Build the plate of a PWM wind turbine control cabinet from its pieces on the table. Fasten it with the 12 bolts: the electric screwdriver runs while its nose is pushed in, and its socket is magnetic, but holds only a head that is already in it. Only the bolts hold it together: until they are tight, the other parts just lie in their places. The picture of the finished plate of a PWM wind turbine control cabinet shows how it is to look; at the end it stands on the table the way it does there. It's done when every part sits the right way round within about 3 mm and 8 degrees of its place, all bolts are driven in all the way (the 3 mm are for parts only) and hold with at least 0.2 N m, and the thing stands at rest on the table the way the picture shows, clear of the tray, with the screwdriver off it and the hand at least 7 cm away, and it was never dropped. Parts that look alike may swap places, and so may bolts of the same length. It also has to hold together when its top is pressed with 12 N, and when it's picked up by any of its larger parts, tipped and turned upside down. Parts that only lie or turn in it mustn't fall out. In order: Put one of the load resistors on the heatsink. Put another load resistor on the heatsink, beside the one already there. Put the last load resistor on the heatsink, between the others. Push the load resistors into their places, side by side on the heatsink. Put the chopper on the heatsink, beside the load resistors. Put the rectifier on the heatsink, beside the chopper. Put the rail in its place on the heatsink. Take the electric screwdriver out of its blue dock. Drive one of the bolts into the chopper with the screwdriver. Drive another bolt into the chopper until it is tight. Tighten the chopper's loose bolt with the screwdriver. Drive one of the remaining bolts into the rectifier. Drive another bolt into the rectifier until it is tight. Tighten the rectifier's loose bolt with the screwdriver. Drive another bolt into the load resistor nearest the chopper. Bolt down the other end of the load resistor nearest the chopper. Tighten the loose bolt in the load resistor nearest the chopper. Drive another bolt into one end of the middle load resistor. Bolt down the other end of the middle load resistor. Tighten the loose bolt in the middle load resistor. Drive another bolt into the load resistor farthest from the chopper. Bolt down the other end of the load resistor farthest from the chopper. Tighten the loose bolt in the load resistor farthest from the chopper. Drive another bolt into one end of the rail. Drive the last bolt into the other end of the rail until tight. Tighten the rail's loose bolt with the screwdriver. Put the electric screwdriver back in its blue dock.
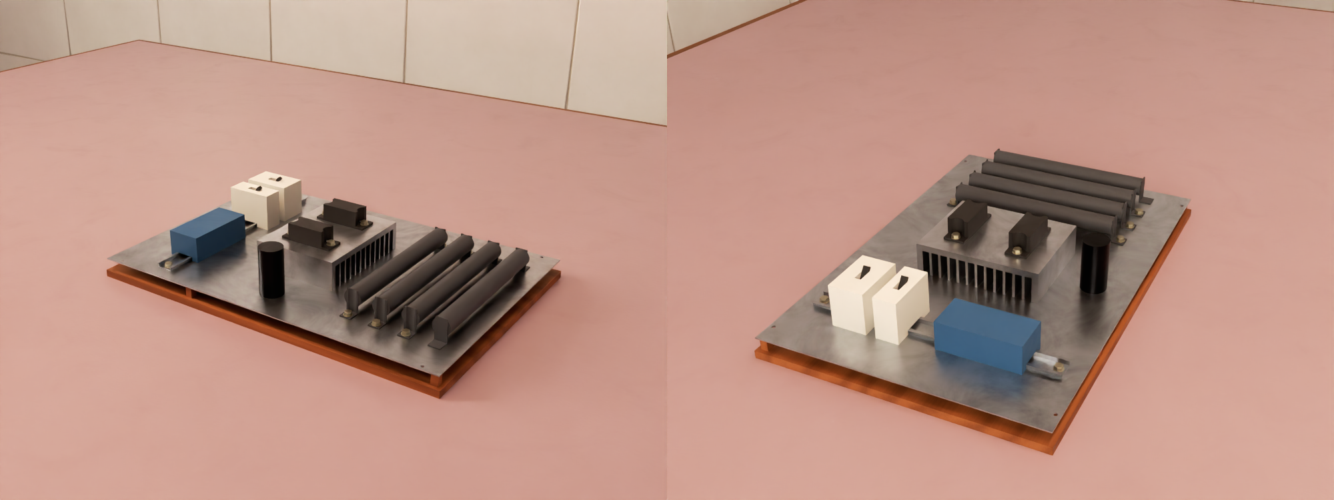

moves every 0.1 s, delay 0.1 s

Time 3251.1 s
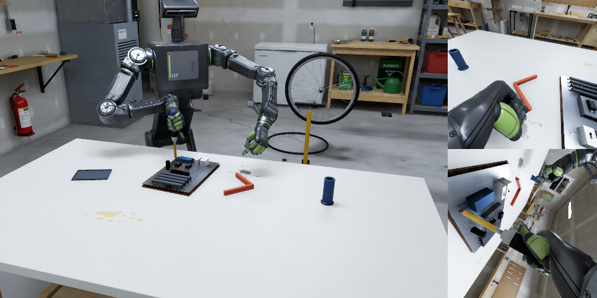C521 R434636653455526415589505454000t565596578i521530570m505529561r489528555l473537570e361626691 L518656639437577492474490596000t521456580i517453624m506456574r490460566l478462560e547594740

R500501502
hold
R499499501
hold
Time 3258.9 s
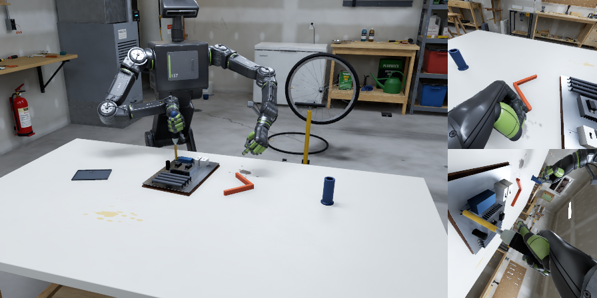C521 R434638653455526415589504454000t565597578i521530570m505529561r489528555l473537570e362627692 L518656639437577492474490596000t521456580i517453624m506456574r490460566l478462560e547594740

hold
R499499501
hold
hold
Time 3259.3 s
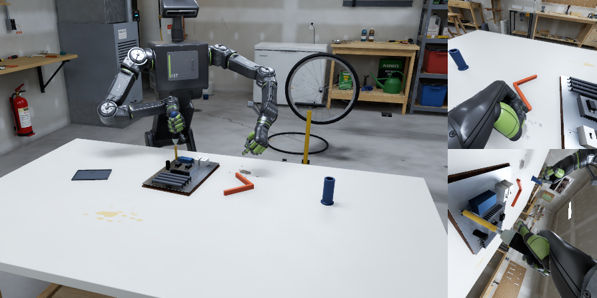C521 R434638653455526415589505454000t565597578i521530570m505529561r489528555l473537570e362627692 L518656639437577492474490596000t521456580i517453624m506456574r490460566l478462560e547594740

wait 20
R500500501
R500500500
hold
R500499500
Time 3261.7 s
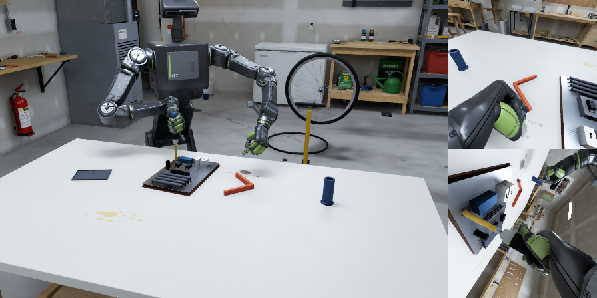C521 R434639652455526415589505454000t565597578i521530570m505529561r489528555l473537570e362627692 L518656639437577492474490596000t521456580i517453624m506456574r490460566l478462560e547594740

R500499500
hold
R500499501
R500498502
hold
R499499502
Re500497498
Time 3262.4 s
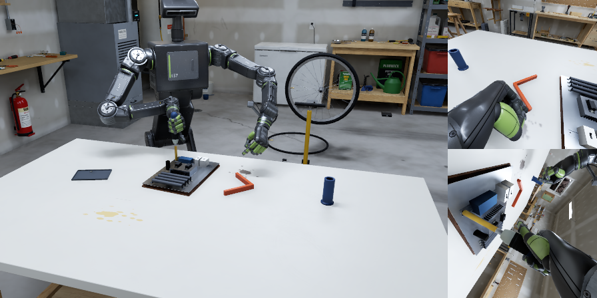C521 R435639652455526415589505454000t565596578i521530570m505529561r489528555l473537570e362627692 L518656639437577492474490596000t521456580i517453624m506456574r490460566l478462560e547594740

hold
R499498500
hold
R499499500
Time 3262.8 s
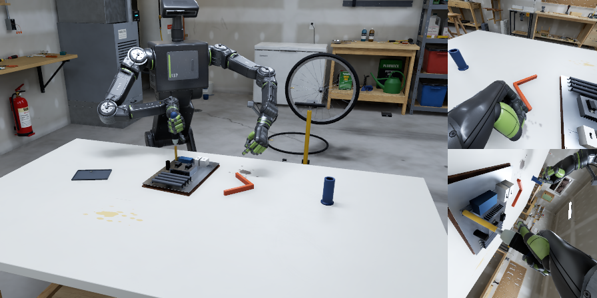C521 R434639653455526415589505454000t565597578i521530570m505529561r489528555l473537570e362626692 L518656639437577492474490596000t521456580i517453624m506456574r490460566l478462560e547594740

hold
R500499501
hold
hold
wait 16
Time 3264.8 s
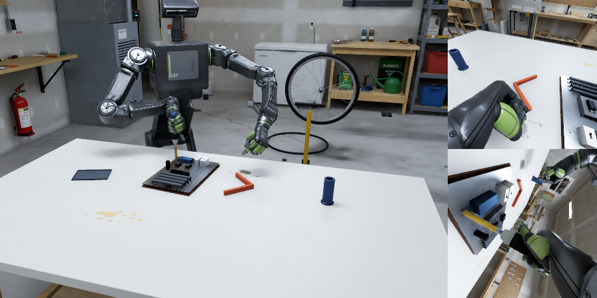C521 R434639652455526415589505454000t565597578i521530570m505529561r489528555l473537570e362626692 L518656639437577492474490596000t521456580i517453624m506456574r490460566l478462560e547594740

hold
R499499501
R499500501
R499501500
R499502500
R499503501
R499504501
hold
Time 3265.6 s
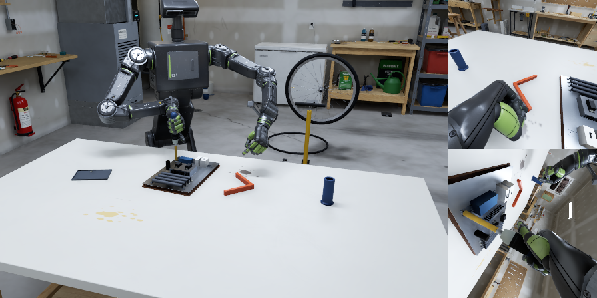C521 R434639652455527415589504454000t565597578i521530570m505529560r489528555l473537570e361626692 L518656639437577492474490596000t521456580i517453624m506456574r490460566l478462560e547594740

R499503500
hold
hold
hold
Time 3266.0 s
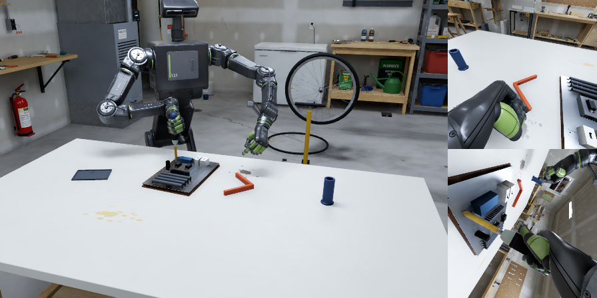C521 R434640652455527415589504454000t565597578i521530570m505529560r489528555l473537570e361626692 L518656639437577492474490596000t521456580i517453624m506456574r490460566l478462560e547594740

hold
hold
hold
hold
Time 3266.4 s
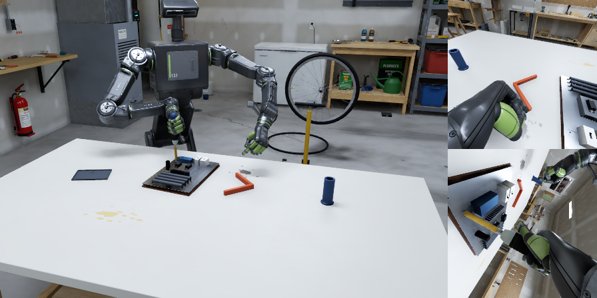C521 R434640652455527415589504454000t565597578i521530570m505529560r489528555l473537570e361626692 L518656639437577492474490596000t521456580i517453624m506456574r490460566l478462560e547594740

hold
hold
hold
hold
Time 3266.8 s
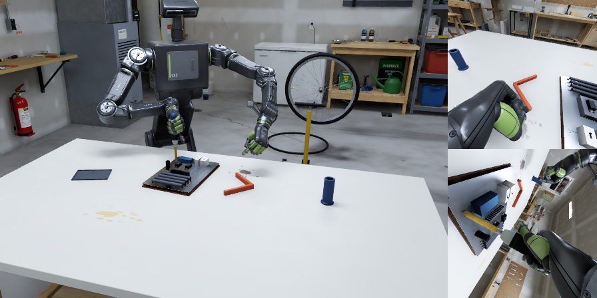C521 R434640652455527415589504454000t565597578i521530570m505529560r489528555l473537570e361626692 L518656639437577492474490596000t521456580i517453624m506456574r490460566l478462560e547594740

hold
hold
hold
hold
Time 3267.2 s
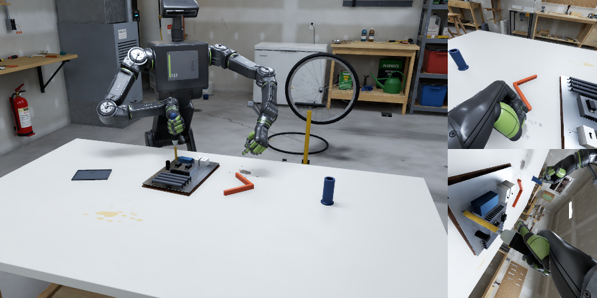C521 R434640652455527415589504454000t565597578i521530570m505529560r489528555l473537570e361626692 L518656639437577492474490596000t521456580i517453624m506456574r490460566l478462560e547594740

hold
hold
hold
hold
